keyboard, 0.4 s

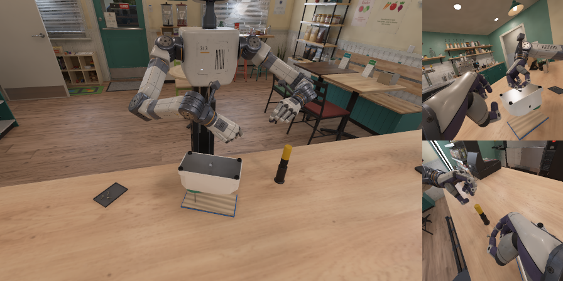R 97 412 693, 31 67 67, 80 20 -57, 0, tips 18 40 106, 19 54 107, 7 45 64, -10 43 57, -22 42 52. L 231 372 705, -64 71 -30, 30 59 75, 13, tips 17 -27 106, 17 -67 107, 6 -43 74, -10 -40 66, -22 -39 60. Base. Camera 687, 1 55 84, 100 -2 0

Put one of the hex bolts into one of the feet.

R> d81 r8 w8 i7 e7 j1 thumb 0 -1 1 index 0 -1 0 L> x1
